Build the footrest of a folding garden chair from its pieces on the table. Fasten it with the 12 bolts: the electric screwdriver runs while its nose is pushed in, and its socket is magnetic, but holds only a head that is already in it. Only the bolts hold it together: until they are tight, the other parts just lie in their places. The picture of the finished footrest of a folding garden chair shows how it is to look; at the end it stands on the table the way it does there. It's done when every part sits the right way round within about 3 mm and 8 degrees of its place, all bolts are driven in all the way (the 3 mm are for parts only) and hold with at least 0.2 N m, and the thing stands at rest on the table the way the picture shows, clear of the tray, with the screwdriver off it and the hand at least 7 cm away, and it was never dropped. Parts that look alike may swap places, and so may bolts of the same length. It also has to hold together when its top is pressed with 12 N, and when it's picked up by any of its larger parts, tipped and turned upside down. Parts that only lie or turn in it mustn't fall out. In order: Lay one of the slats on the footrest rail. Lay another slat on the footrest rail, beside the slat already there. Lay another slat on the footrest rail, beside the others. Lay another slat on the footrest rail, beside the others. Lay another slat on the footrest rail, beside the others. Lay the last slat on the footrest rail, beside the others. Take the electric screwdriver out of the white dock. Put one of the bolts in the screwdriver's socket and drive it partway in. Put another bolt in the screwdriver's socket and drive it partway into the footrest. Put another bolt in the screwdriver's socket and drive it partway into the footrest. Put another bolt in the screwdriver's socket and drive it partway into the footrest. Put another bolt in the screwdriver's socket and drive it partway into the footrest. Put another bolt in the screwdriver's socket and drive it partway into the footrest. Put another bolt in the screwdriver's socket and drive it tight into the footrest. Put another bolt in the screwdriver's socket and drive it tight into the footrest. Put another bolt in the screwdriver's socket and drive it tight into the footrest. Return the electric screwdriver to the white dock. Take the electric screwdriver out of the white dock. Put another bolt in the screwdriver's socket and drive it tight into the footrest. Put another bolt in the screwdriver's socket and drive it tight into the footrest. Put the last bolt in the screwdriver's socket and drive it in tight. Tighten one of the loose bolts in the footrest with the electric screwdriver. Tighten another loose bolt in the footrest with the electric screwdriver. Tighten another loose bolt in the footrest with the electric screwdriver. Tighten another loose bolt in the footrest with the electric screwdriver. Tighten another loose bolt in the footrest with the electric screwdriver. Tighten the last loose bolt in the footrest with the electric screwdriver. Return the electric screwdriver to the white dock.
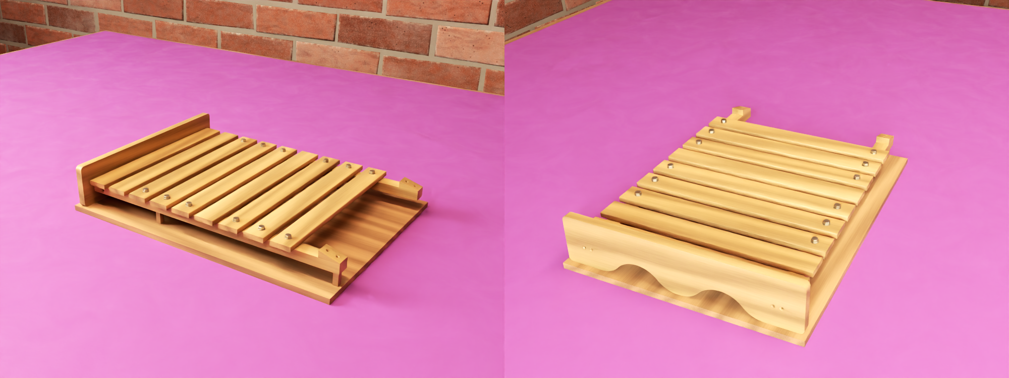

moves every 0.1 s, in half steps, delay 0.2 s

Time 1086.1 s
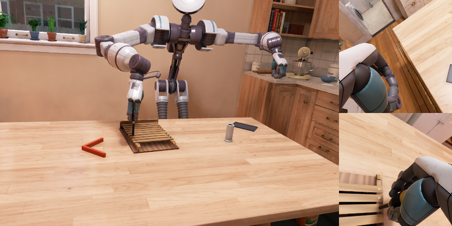C517 R466600557493599514495514401021t522539652i534579654m509581654e403527669 L680559682500600500471500596000t524450633i528436635m509446588e692501821

R500500497501460499500
R500498497501460499500e494492502
R501498499500460500500
R501498501500462500500
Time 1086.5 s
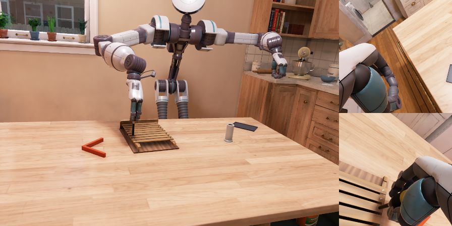C517 R466600557489599512522514404021t522539652i534579654m509581654e401527670 L680559683500600500471500596000t524450633i528436635m509446588e692501821

R497498503499462499500
R496498501500460497500
R496498501500460497500
R499498501501460499500
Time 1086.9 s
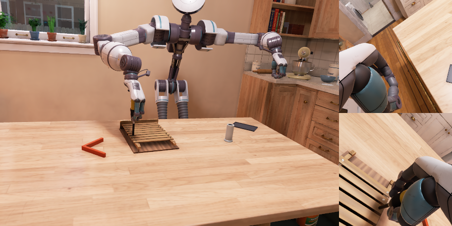C517 R466600557486599508548514413021t522539652i534579654m509581654e400527671 L680560682500600500471500596000t524450633i528436635m509446588e692501821

R501498501500462500500
R501500501500462500500
R500500503500460500500e509502492
R499500501501464499500
